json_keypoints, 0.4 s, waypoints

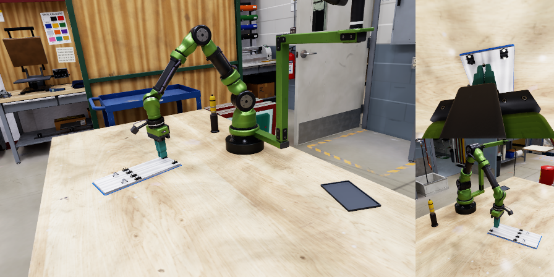R 361 -51 43, -7 -2 -100, -25 97 0, 6. Camera 621 1013 473, -38 -86 -33, -90 43 -8
{"arm": {"points": [369.2, -48.5, 162.6, 364.1, -63.7, 42.9, 357.6, -38.3, 42.9]}}

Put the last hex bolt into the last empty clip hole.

{"arm": {"points": [376.1, -76.6, 158.5, 370.1, -88.9, 38.9, 365.2, -69.2, 38.8]}}
